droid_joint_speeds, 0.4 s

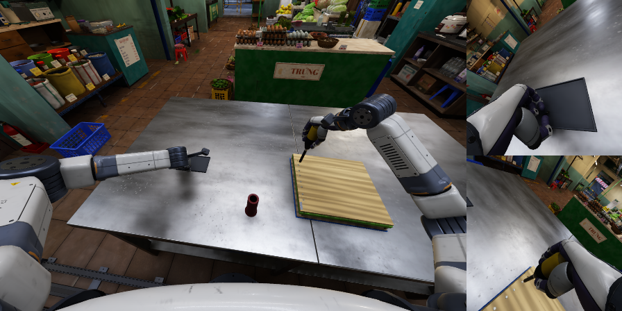R joints 41 52 -25 108 59 -81 18, 570 -293 190, 0 7 -100, 97 26 2, 27, tips 15 24 124, 23 65 125, 5 67 125, -10 43 56, -22 42 51. L joints 72 43 -100 99 31 -69 95, 593 218 0, 3 1 -100, -94 -35 -3, 3, tips 18 -34 106, 18 -60 108, 7 -43 74, -10 -41 66, -22 -39 59. Torso joints 648. Base. Head 0 48. Camera 129 0 598, 67 0 -74, 0 -100 0

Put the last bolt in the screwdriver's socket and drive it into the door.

[0.00, 0.00, 0.00, 0.00, 0.00, 0.00, 0.00, 0.88, 0.000, 0.000, 0.000, 0.000, 0.000, 0.000, 0.000, 0.000, 0.000, 0.000, 0.000, 0.000, 0.000, 0.000, 0.000, 0.00, -0.03, 0.00, -0.05, 0.00, 0.01, -0.02, 0.96, 0.000, 0.000, 0.000, 0.000, 0.000, 0.000, 0.000, 0.000, 0.000, 0.000, 0.000, 0.000, 0.000, 0.000, 0.000, 0.000, 0.000, 0.000, 0.000, 0.00, 0.00]
